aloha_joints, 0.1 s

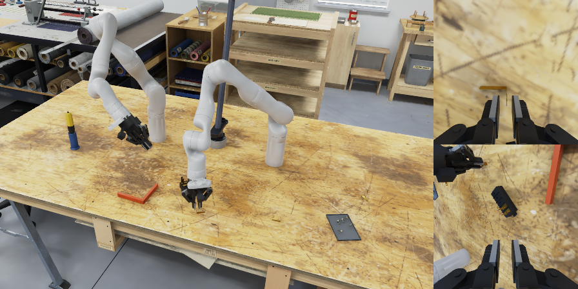R joints -43 32 -46 112 -27 49 19, 442 -189 215, 0 67 -74, 0 -74 -67, 13. L joints 47 53 40 84 -38 57 -27, 554 92 49, -1 0 -100, 50 -87 0, 13. Camera 1671 512 1078, -81 -25 -53, -31 95 3
[0.827, 0.931, 0.700, 1.466, -0.663, 0.997, -0.476, 0.16, -0.742, 0.556, -0.807, 1.947, -0.464, 0.855, 0.335, 0.15]

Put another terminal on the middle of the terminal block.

[0.828, 0.947, 0.706, 1.465, -0.680, 0.990, -0.465, 0.16, -0.742, 0.556, -0.807, 1.946, -0.464, 0.855, 0.335, 0.15]
